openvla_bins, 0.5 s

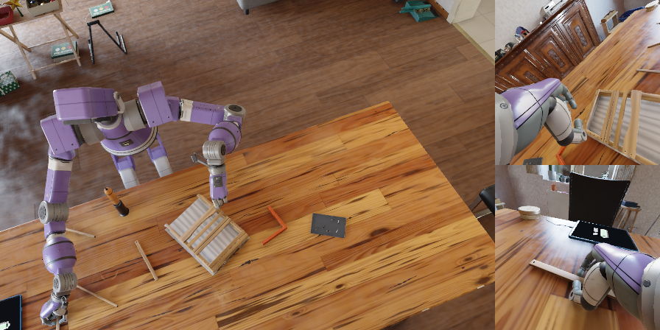R -764 643 1601, 17 83 54, -97 25 -8, 3, tips 18 33 106, 18 58 108, 7 45 63, -10 43 56. L -114 138 1552, 7 53 84, -8 -84 54, 12, tips 17 -28 106, 18 -67 108, 6 -43 74, -10 -40 66. Base. Camera 2397, -7 -53 -84

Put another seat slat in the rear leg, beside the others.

149 105 113 135 112 93 0 128 128 128 128 128 128 128 128 128 128 128 128 128 128 128 128 128 128 34 128 128 128 128 128 128 128 128 128 128 128 128 128 128 128
